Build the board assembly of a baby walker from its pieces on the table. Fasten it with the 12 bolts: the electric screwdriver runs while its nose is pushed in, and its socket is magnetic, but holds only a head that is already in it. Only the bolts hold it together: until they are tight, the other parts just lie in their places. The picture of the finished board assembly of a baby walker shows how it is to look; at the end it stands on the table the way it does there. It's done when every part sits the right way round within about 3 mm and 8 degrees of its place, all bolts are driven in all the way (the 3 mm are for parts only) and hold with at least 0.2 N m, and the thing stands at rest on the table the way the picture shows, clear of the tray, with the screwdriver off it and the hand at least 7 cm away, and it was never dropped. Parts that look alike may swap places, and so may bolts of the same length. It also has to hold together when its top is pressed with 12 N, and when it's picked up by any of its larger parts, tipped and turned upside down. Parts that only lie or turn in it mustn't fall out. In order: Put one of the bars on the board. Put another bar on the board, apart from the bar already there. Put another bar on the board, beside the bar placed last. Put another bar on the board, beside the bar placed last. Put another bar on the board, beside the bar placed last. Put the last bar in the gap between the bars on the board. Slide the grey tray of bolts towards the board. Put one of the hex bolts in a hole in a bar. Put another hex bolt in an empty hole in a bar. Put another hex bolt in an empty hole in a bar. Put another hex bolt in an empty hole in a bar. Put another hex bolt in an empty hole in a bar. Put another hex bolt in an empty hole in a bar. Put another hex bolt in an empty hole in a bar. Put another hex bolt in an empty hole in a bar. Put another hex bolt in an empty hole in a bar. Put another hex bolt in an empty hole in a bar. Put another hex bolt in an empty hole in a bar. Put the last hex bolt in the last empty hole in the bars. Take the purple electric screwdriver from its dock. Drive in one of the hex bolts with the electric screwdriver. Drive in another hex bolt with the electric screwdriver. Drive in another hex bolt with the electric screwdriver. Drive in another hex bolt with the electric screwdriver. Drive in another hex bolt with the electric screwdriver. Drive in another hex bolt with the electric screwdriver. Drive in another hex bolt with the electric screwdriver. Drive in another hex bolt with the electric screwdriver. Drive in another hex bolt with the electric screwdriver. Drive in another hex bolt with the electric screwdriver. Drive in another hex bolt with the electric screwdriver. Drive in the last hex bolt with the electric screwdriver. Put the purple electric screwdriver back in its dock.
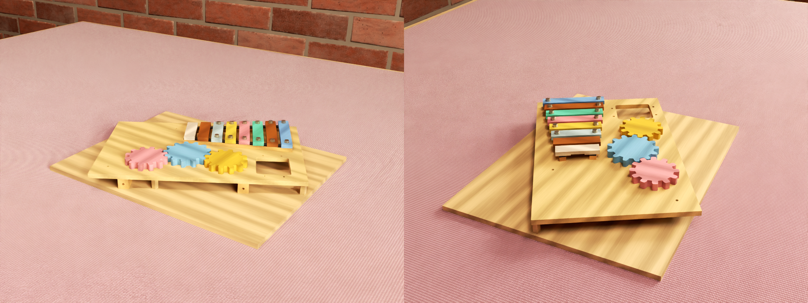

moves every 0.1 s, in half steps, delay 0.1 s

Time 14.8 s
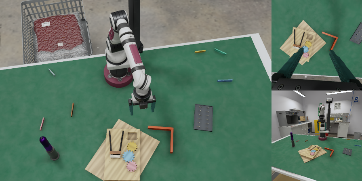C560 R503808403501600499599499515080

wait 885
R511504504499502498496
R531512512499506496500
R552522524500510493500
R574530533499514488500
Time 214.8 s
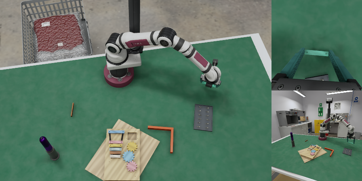C560 R594860469516592536593499462073

R431496417497492502500
R431494419498492504500
R427494422500492503500
R421498424500492503500
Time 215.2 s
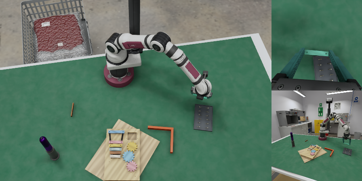C560 R579859451514592536594499467073

R419498423500492503500
R417496424500492503500
R414498427498492501500
R410498432498492501500
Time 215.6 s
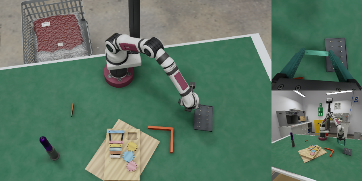C560 R561858435512592536596499472073

R410498435500492503500
R408498439500490503500
R405498441500490503500
R403498442500492503500
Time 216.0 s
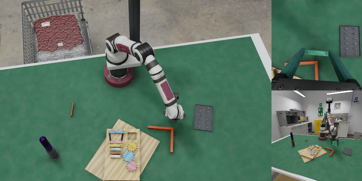C560 R542857421510592537598498478073

R402498445500492503500
R400500449500492503500
R400502455500492503500
R398502459500490503500
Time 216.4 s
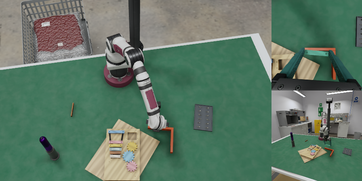C560 R521857410508592537599498484073

R397502462498490501500
R395504466500490503500
R393506469500490503500
R391506473500490503500
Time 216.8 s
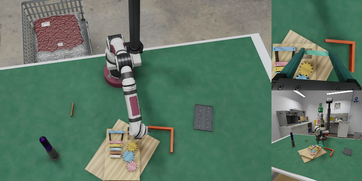C560 R498857402505592538600498491073

R392508478500490503500
R401512484500492503500
R417520489500492503500
R444528494
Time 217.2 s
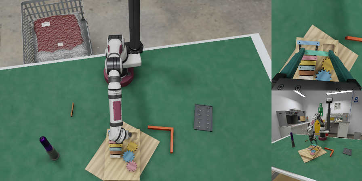C560 R477859398503593538600498496073

R472530496
R490522497498498501500
hold
R500502500
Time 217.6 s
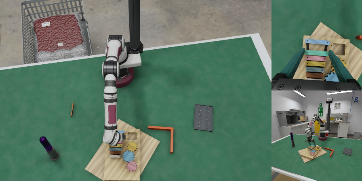C560 R471865398501593538600499499073

hold
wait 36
R500502500503500500500
R500506500506500501500
R500510500507500502500
